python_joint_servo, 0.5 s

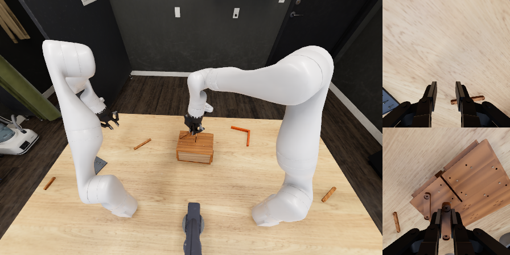R joints 48 27 6 91 -8 58 -81, 402 24 969, 1 10 -100, -68 -73 -8, 13. L joints -7 36 35 98 -32 59 16, 481 523 889, 4 -13 -99, 64 -76 13, 30. Camera -84 4 1581, 64 4 -77, 6 -100 0
right.servo_j([0.834, 0.466, 0.110, 1.587, -0.134, 1.019, -1.422])
right.gripper.move(0.013)
left.servo_j([-0.131, 0.633, 0.608, 1.708, -0.562, 1.021, 0.287])
left.gripper.move(0.030)

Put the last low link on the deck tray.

right.servo_j([0.934, 0.541, 0.157, 1.571, -0.078, 1.038, -1.598])
right.gripper.move(0.000)
left.servo_j([-0.188, 0.758, 0.643, 1.592, -0.527, 0.973, 0.252])
